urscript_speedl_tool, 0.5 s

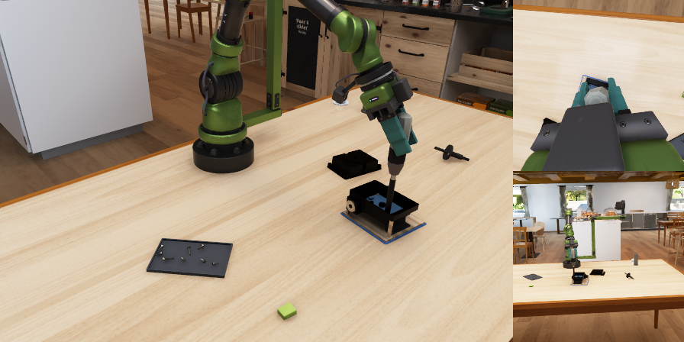R 279 344 738, 46 85 -27, -51 0 -86, 35. Camera 553, 0 48 88, 100 0 0

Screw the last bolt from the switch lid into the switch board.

speedl(in_tool([-0.007, 0.000, 0.013, 0.00, 0.00, 0.00]), a=5)
rq_move(254)
